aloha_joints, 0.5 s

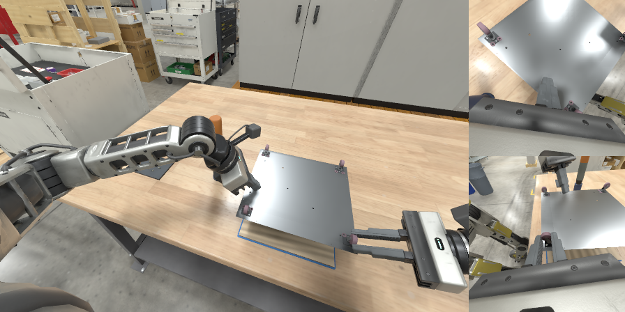R joints 3 52 -12 115 109 -69 102, 346 -150 141, 3 90 -44, 99 5 16, 18. L joints 50 47 -61 120 -117 66 4, 425 75 130, 30 -50 -81, -86 -50 -1, 0. Torso joints 391. Base. Head 19 43. Camera 118 27 510, 70 24 -68, 32 -95 0
[0.872, 0.813, -1.058, 2.093, -2.040, 1.150, 0.077, 0.00, 0.053, 0.903, -0.209, 2.014, 1.902, -1.210, 1.785, 0.16, 0.391, 0.000, 0.000, 0.000, 0.326, 0.743]

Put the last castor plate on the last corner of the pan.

[0.869, 0.808, -1.065, 2.084, -2.044, 1.150, 0.075, 0.00, 0.058, 0.890, -0.226, 2.006, 1.886, -1.204, 1.782, 0.08, 0.390, 0.000, 0.000, 0.000, 0.326, 0.743]
